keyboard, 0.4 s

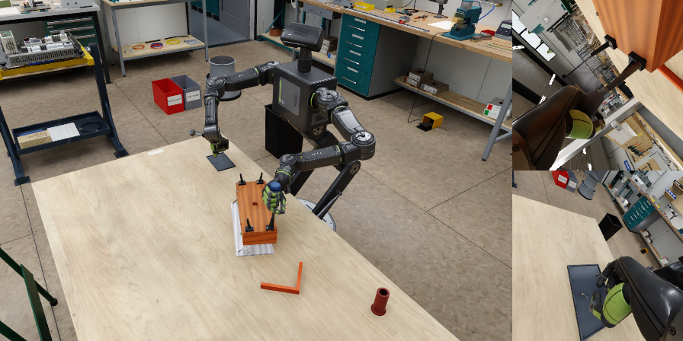R -173 1057 1685, 1 100 3, 21 -3 98, 1, tips 18 35 106, 19 59 108, 6 44 74, -10 40 66, -21 39 59. L 98 866 1036, 31 9 -95, 95 -12 30, 0, tips 16 -43 124, 17 -52 123, 6 -42 77, -10 -38 74, -23 -36 71. Base. Camera 1103, 1 56 83, 100 -2 0

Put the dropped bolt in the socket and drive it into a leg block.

R> x1
